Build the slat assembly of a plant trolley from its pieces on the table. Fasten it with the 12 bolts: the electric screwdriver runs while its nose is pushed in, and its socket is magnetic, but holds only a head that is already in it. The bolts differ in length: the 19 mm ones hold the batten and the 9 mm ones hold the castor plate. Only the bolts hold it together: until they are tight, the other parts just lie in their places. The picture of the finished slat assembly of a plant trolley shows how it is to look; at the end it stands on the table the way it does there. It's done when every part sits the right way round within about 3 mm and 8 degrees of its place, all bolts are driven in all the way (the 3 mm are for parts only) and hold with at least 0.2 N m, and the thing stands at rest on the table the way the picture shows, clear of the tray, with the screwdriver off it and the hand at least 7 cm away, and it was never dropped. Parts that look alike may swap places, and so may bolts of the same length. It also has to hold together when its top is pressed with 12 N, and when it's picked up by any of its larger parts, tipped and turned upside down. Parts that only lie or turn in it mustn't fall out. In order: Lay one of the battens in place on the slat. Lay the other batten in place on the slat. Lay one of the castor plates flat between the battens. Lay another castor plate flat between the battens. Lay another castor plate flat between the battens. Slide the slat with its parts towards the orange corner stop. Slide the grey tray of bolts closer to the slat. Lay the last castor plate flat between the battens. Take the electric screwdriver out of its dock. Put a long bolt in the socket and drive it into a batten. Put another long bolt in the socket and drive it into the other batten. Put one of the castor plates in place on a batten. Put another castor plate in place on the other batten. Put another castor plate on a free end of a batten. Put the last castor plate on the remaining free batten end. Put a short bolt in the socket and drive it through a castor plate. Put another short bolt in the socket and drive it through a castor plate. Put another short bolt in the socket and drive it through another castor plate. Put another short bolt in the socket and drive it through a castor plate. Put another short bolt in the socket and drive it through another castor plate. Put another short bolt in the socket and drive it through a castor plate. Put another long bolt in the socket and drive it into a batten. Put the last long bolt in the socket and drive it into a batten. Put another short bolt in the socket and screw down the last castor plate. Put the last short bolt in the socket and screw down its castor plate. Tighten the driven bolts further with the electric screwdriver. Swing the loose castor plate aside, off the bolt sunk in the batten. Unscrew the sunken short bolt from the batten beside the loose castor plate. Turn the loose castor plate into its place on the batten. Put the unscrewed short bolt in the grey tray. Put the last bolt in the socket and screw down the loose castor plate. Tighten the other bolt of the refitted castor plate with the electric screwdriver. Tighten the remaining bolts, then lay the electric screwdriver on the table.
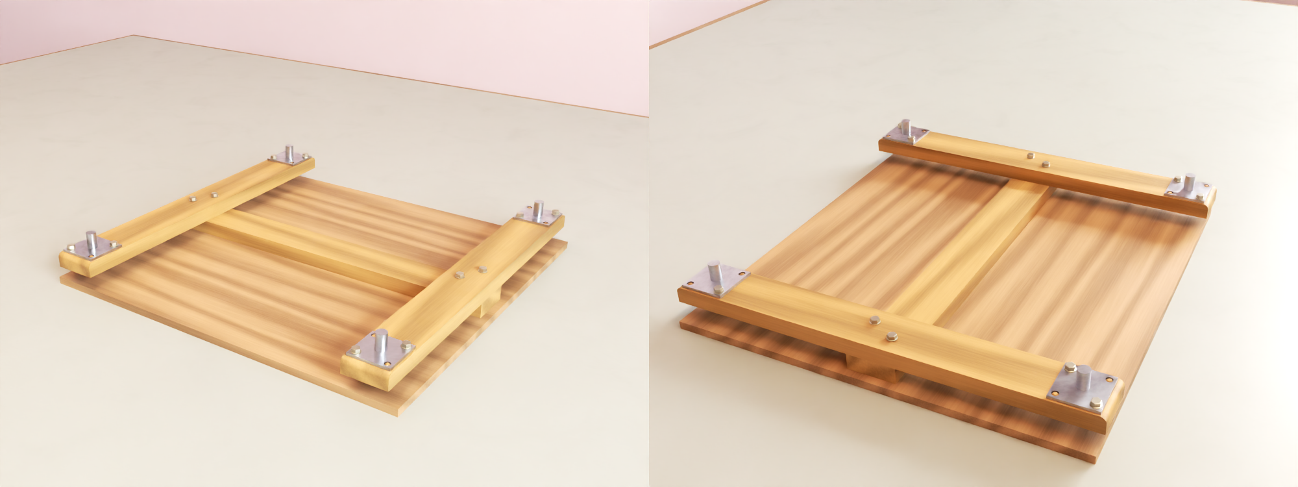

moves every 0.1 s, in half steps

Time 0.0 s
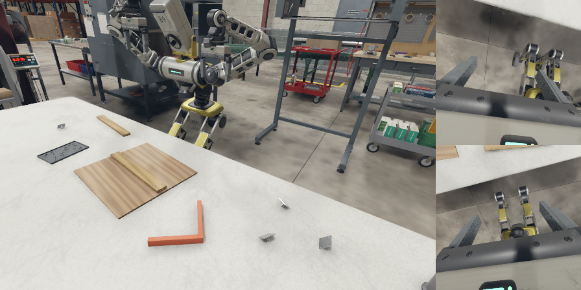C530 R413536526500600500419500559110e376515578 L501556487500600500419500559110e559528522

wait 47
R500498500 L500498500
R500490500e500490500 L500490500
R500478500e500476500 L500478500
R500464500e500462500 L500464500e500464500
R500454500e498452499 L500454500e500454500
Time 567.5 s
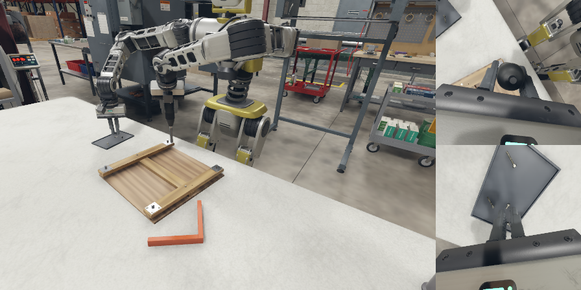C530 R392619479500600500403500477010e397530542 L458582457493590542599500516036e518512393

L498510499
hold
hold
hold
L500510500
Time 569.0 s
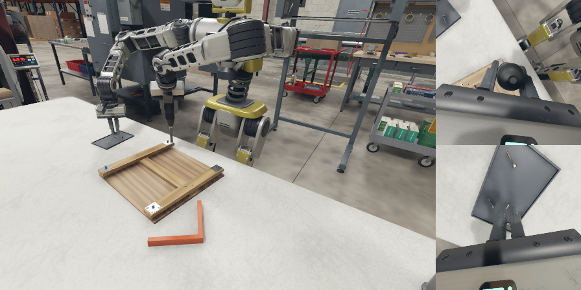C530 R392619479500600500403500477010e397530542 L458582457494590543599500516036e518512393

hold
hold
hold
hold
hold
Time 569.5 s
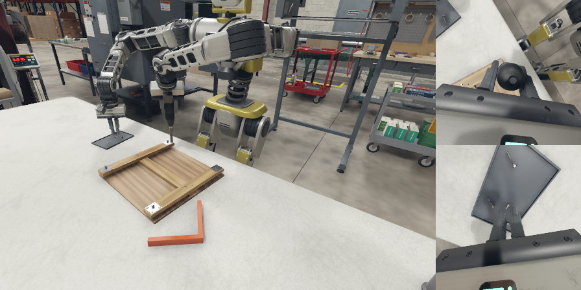C530 R392619479500600500403500477010e397530542 L458582457494590543599500516036e518512393

hold
hold
hold
hold
hold
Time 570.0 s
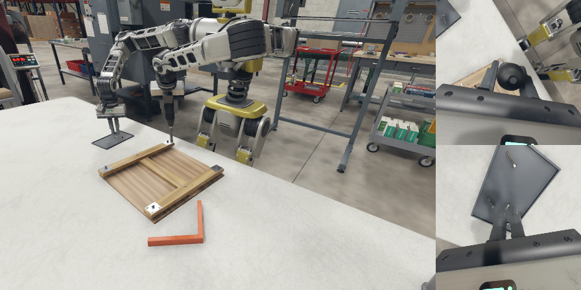C530 R392618479500600500403500477010e397530542 L458582457494590543599500516036e518512393

hold
hold
hold
hold
hold
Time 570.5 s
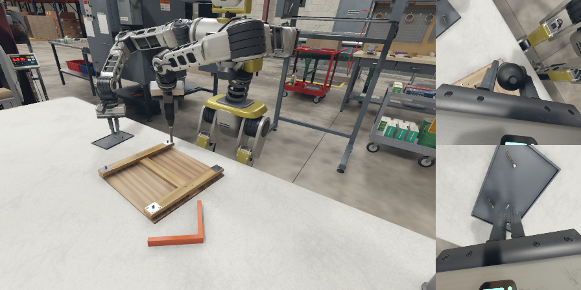C530 R392618479500600500403500477010e397530542 L458582457494590543599500516036e518512393

hold
hold
hold
hold
hold
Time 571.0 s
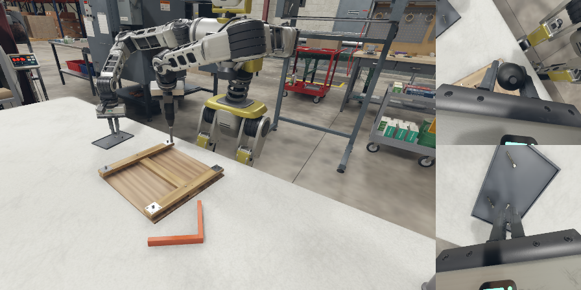C530 R392618479500600500403500477010e397530542 L458582457494590543599500516036e518512393

hold
hold
hold
hold
hold
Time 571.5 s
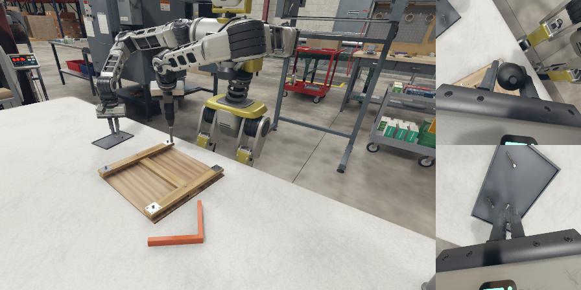C530 R392618479500600500403500477010e397530542 L458582457494590543599500516036e518512393

hold
hold
hold
R502498497500496500500 L501508498
R504496493500490500500 L501500498
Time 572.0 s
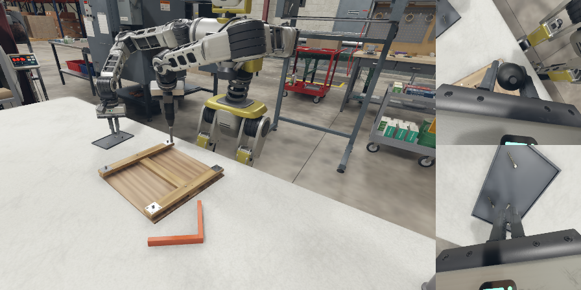C530 R393618478500600500403500475010e397530542 L458582457493590543599500516036e518512393

R509492485500476500500 L506496494504500505500
R515486476501462498500 L516498489509500512500
R522480469500450500500 L525502482515500521500e565518467
R529476461500440500500e492496471 L532504475518500528500
R528478463500440500500 L533506473520500529500
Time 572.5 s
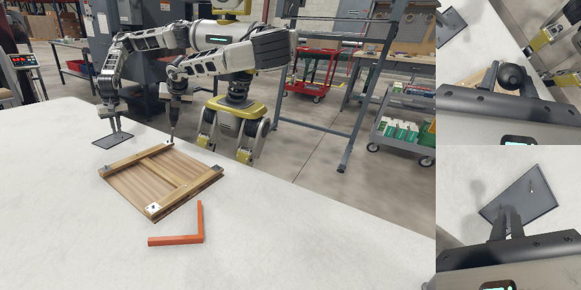C530 R398613471500600500422500438010e396531538 L464581453479582553597515517036e531516386

R522480464500446500500 L532508475522500530500
R517488476501458498500 L526506481516500524500
R512490481500472500500 L516502489509500515500
R505494491500486500500 L509494494503502507500
L504486498
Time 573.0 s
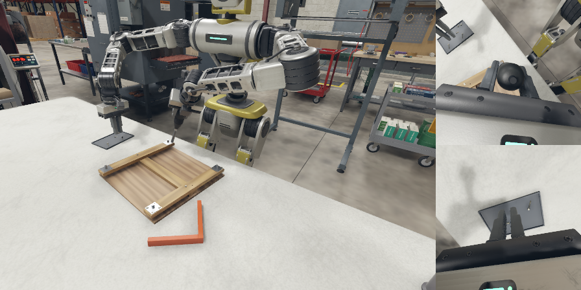C530 R401611466500600500442500419010e395530533 L469583450468572562595526519036e548525383

L499474497501500503500
L498464499
L496456491
L488454481
L475454461498502499500e493478500
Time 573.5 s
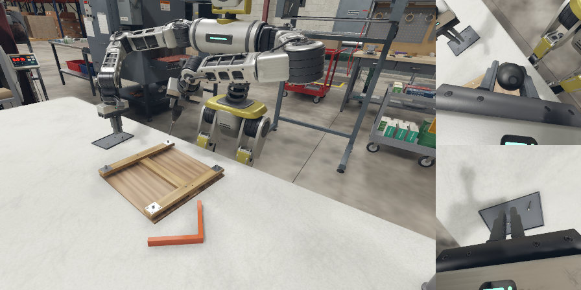C530 R401610466500600500442500419010e395530533 L468573447467571562594527519036e550521382

L465456446
L457458433498504499500
L453462431498504499500
L450460429496504500500e464482506
R500500500e501504503 L450462425496504500500
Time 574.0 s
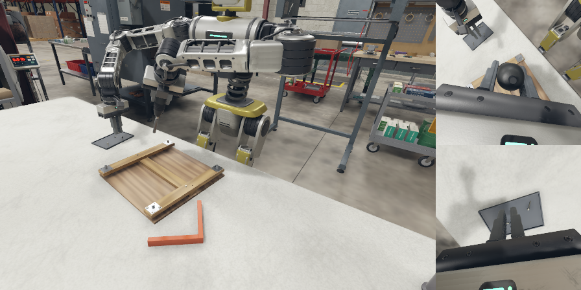C530 R401610466500600500442500419010e395529532 L456562431471573561595526515036e543518383

L454464427e460482508
L462468436498502499500
L468468452497502501500
L481482470
L489490484498500499500
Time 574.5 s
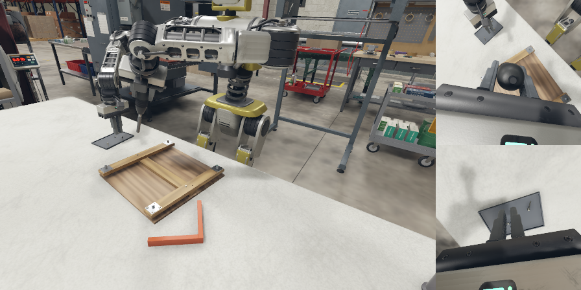C530 R401611466500600500442500419010e395529532 L447555415472575560596526512036e534514385

L497496493
hold
hold
hold
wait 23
R499502502500492500500
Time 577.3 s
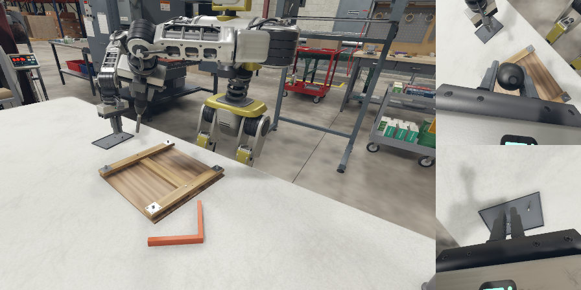C530 R401611466500600500442500419010e395529532 L447555415473575560596525512036e534514385

R497502505500482500500
R494504510500468500500
R493506512500454500500
R492508516500442500500
R491510518498434499500
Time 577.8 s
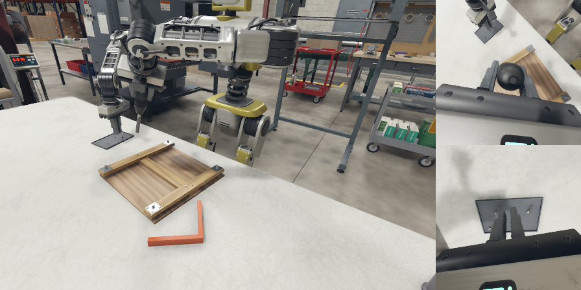C530 R400612468500600500472500404010e395529534 L447555415473575560596525512036e534514385

R491510518498430499500
R488510519500430500500
R489510517500430500500
R490508520500430500500
R490508520500428500500
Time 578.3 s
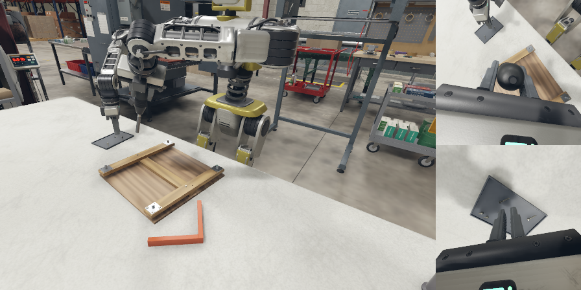C530 R397615473500600500535500406010e396528538 L447555415473575560596525512036e534514385

R489508517500428500500e500490507
R489510517500430500500
R489510517500432500500
R492510516500440500500
R494508513500452500500
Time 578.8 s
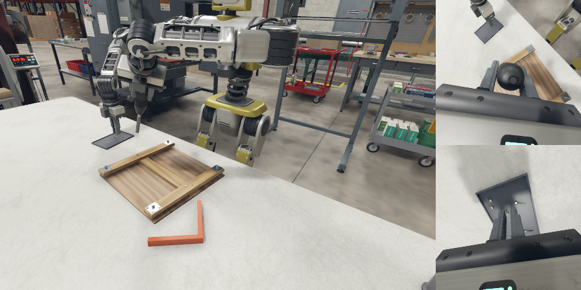C530 R394617478500600500583500445010e396526540 L447555415473575560596525512036e534514385

R496508510500468500500
R497506505500482500500
R499504502
hold
R502500501500500500500
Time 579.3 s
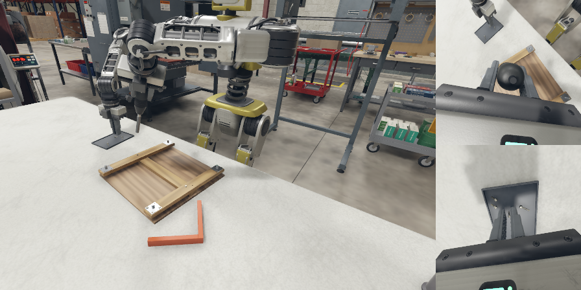C530 R394619479500600500591500459010e396527541 L447555415473575560596525512036e534514385

hold
R500500500
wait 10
R500504500
R499510502500496500500
R499516502
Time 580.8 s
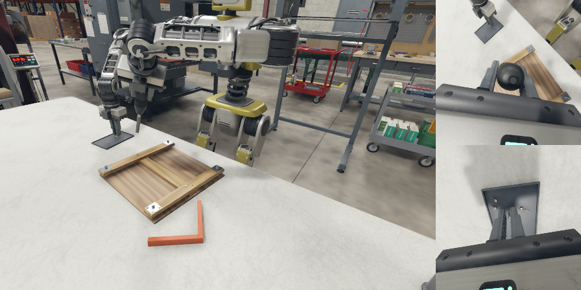C530 R394620479500600500592500460010e396527540 L447555415473575560596525512036e534514385

R500514500
R501510498
R500506500
hold
R499502502
R501502503500500500491
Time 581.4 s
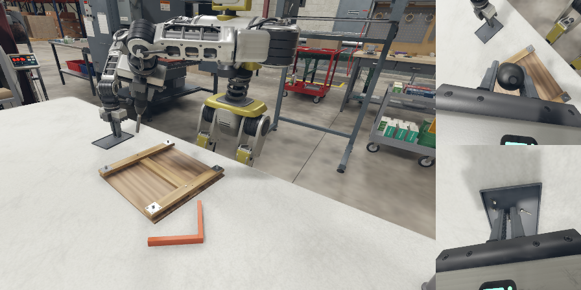C530 R394622479500600500592500460010e396528539 L447554415473575560596525512036e534514385

hold
hold
hold
hold
R500502500
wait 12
R500496500
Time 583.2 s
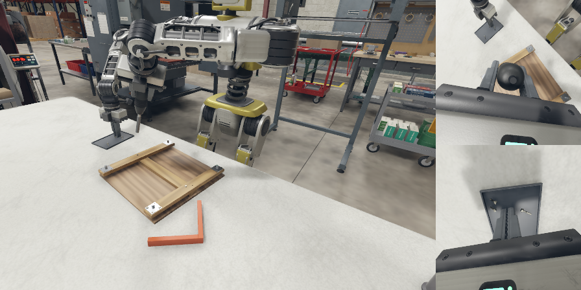C530 R394622479500600500592500460002e396528539 L447554415473575560596525512036e534514385

R502488501
R501474498498504499500
R502462497498510499500
R506460490499522494500
R513466482501538491500
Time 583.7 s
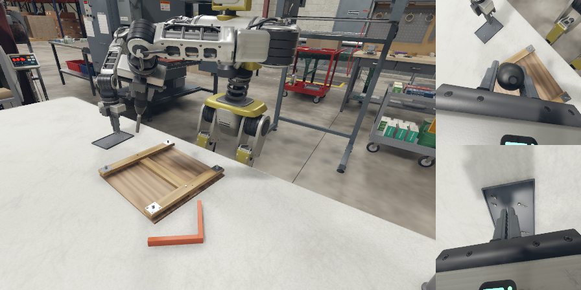C530 R394615478502600499588498453002e397526542 L447554415473575560596525512036e534514385

R519476477500554488500
R521482470500564486500
R522488471501570484500e496500483
R522490469503572483500
R522490469506572483500
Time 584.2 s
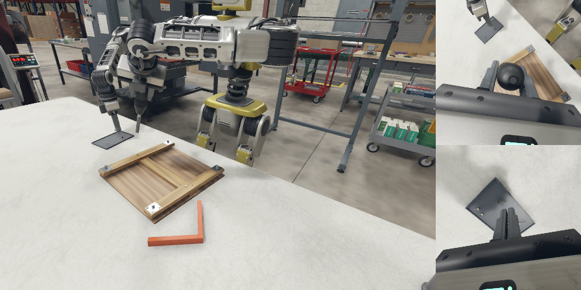C530 R400610471514599496547490412002e396526539 L447555415473575560596525512036e534514385

R523488470507572481500
R525488471510572480500
R523490470513572480500
R522490471514570478500
R522490471515570479500e497500482
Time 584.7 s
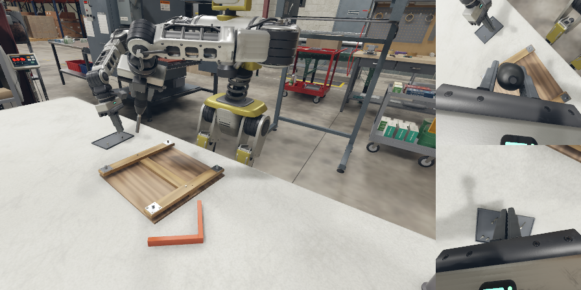C530 R406607463528596492481497402002e395528534 L447555415473575560596525512036e534514385

R521488470517570480500
R522488469518568478500
R522488471522568476500
R521488470524568477500
R522488469525566475500
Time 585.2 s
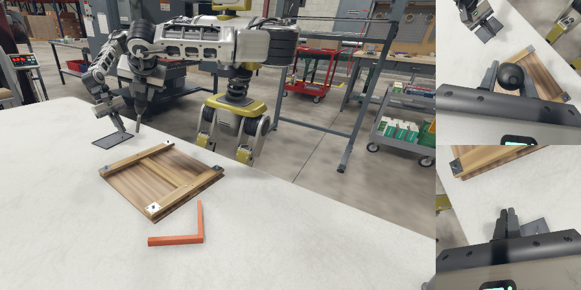C530 R411604455540591487429522433002e395529529 L447555415473575560596525512036e534514385

R523490470526564474500e498500477
R523490470527564475500
R521492470530564474500
R523494470533562473500
R522496471534560472500
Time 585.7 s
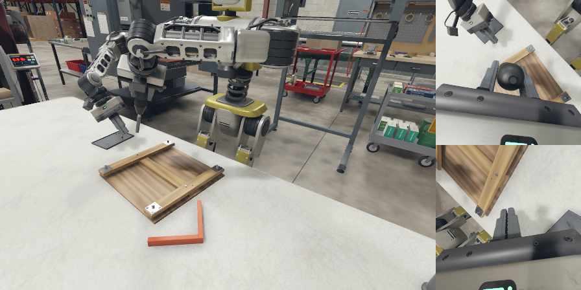C530 R417602447553583483415552492002e395530523 L447554415473575560596525512036e534514385

R521494470536560473500
R519494469536558473500
R522496469538556472500e503502472
R522496469539556470500
R522496469542556470500
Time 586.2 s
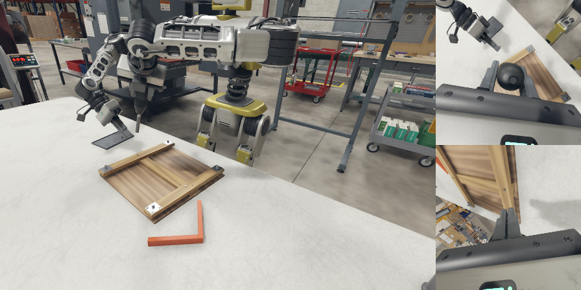C530 R423601438563574479443563552002e395532516 L447554415473575560596525512036e534514385

R522496471542554470500
R524494473545550469500
R524494473545550469500
R522494471548548468500e505504470
R520494472548546468500
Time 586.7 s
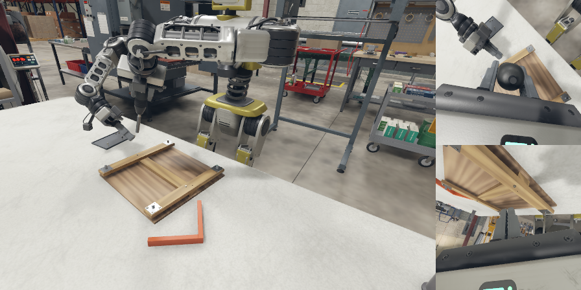C530 R428600431572565476489546588002e397534509 L447555415473575560596525512036e534514385

R514494473540538473500
R513496480531528479500
R511496483527522484500
R511496483525520482500e507512488
R512492484527522484500e509520494
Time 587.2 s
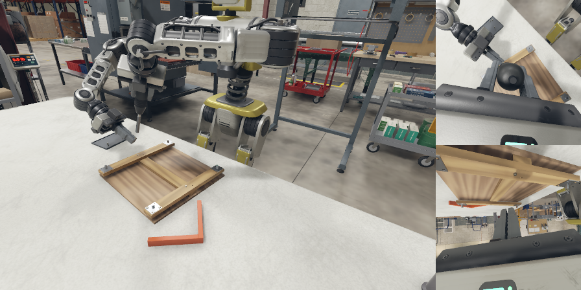C530 R432598425578556474525511596002e398536504 L447555415473575560596525512036e534514385

R515484483528522482500
R514478485523516486500
R512478488514510492500
R509480494505504496500
R505486496
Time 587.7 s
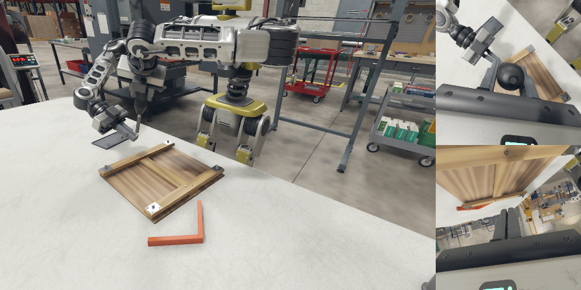C530 R435594421581553473537492593002e399537503 L447555415473575560596525512036e534514385

R501492498500500500500
hold
R500498500
hold
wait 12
L498502499
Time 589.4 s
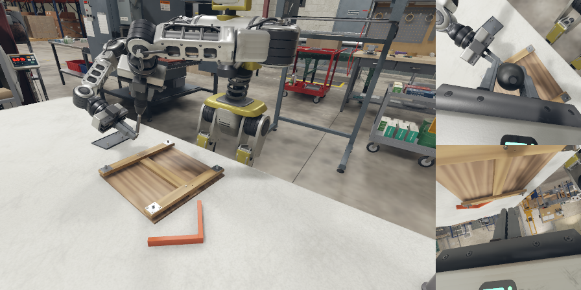C530 R436592421581552473537492593002e399536502 L447555415473575560596525512036e534514385

L496508500502500501500
L494510501
L496508502
L497504501503496499500
L498502499504486498500
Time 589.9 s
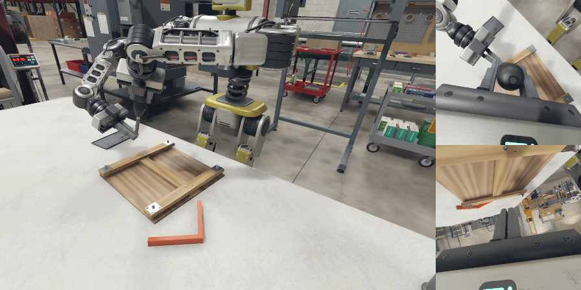C530 R435592421581553473537491593002e399536503 L445557415472575561596525513036e533515386

L498500499508472495500
L500500500512460491500
L499500502515452491500
L497500501516450489500e536490492
Re499506502 L496498500516450489500
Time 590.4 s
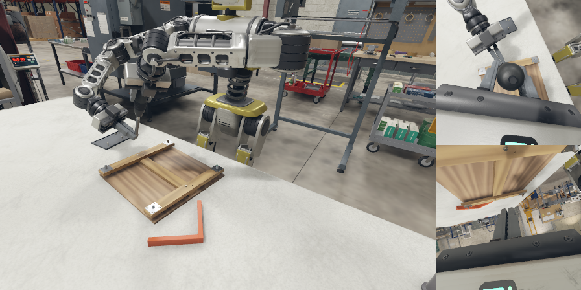C530 R435593421581553473537491593002e399536502 L445557415458571556588517545036e541515383

L498500499516452489500e526480495
L499502497516452489500
L498496496514450490500
L498502499515450488500
L498502499516450489500
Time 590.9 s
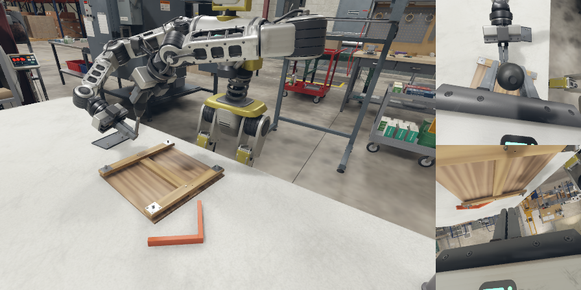C530 R436592421580553473537492593002e399537503 L444556414442570542560501580036e548508382

L498502499516452489500e503448507
L498500499516452489500
L498500499510470492500
L499502502501496498500
L499504502499508502500
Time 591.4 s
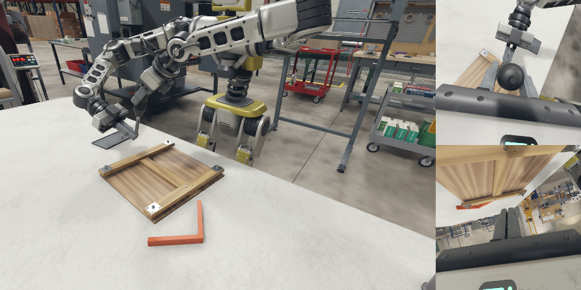C530 R436592421580553473537492593002e399537503 L444556414435571528528488595036e548498384

hold
hold
hold
hold
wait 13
L502504501503494499500
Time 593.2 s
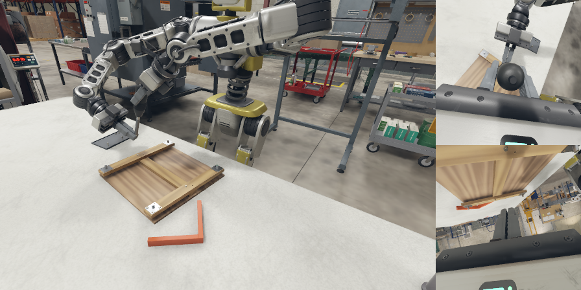C530 R435593421580553473537491593002e399537503 L444557414435570530531488594036e548499384

L502504501506490499500
L502504501502498501500
L502502501496512502500
L501502503491528506500
L500502507488542509500
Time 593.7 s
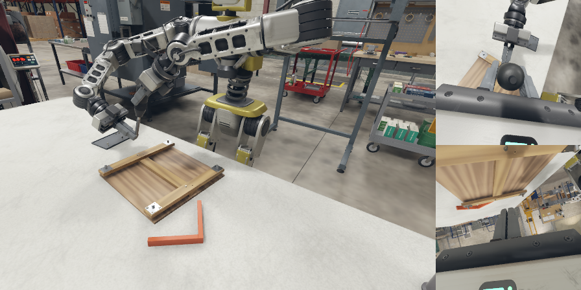C530 R436593421580553473537492593001e399537503 L444557414436569534540492591036e549502383

L499502506484550511500
L498502503484552511500
L499502502485550512500e481536500
L502504501485550512500
R502498501 L503504502484550514500
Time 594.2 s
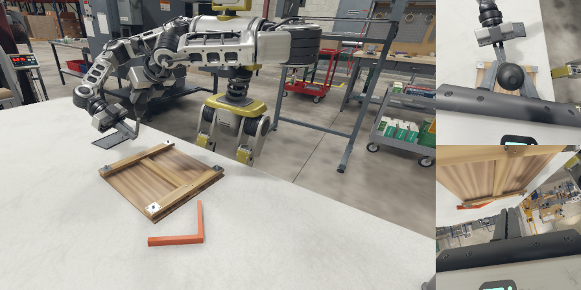C530 R435592421580553473537492592002e399536503 L445557415448570549573507568036e545513383

L502504504484552514500
L502502504483550513500e465510507
L502500504484550511500
L503500502484550511500
L502500501485548512500
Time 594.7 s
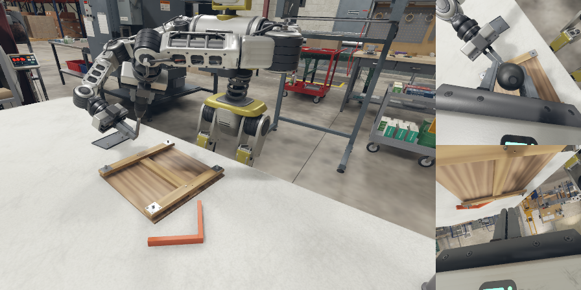C530 R436592421581553473537492593001e399536503 L446557415466573560594522526036e536516385

L500500500493526507500
L497502501500500500500
L499502502503490499500
hold
hold
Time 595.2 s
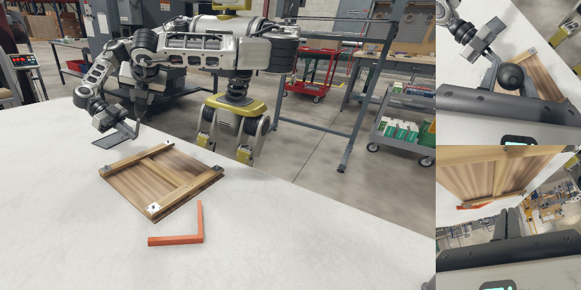C530 R435593421580553473537491593002e399536503 L446558415469573561595525518036e535517385

hold
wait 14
R503498499501500498515
R503498499501500498511
R500502500500500500500
R493500503 L500494500
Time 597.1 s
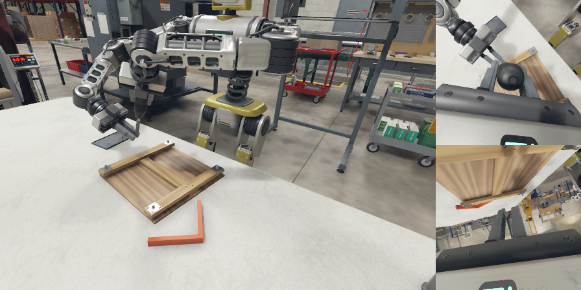C530 R436592421581552473537491593013e399536502 L446558416469573560595525518036e535517385

R487496506
R479492511495496504500 L501494498
R473492514489490510500
R468496518478482520500 L501500506498500499500
R465504523469474528500 L502504515498500496500e497490501
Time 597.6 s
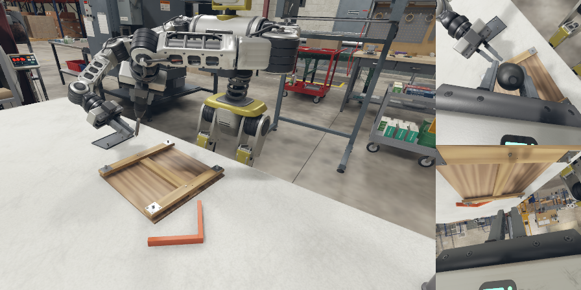C530 R430591424579556474530502595013e398535505 L446558416469574560595525518036e535517385

R465510526463464533500 L504508535495500492500
R469512528460458539500 L506512551494500491500
R469516530459454540500 L509518569491500488500
R467516531460452539503 L510522579489500484500e470476510
R467516531462448538500 L510524586487500483500
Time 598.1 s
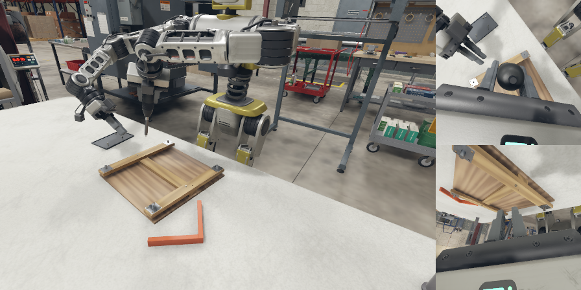C530 R421594431566572478486540591016e396532511 L448562430477581554597516517036e531513386

R468516529465446537496 L510524586487500483500
R469516530468444537500 L511526585489500484500e449478525
R467516531471444536500e492490521 L510522583489500484500
R465518530473442535500 L508522571491500485500
R466518528475440534500 L505522553493500489500
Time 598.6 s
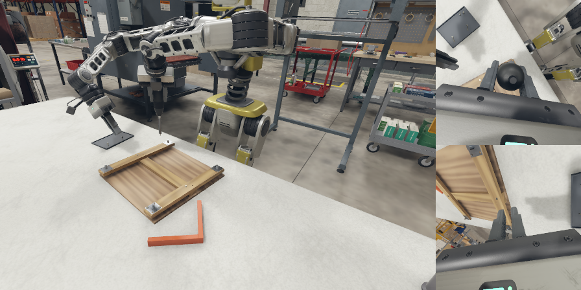C530 R412598440548587485432548555012e395529516 L450569452490589545599503516036e518508393

R468522529477438533500 L504526531497500493500
R466524528480436532500 L502526515
R465524530484434533500 L500518504
R467524531487434532500e498490511 L500512500498500499500
R467524531489434529500
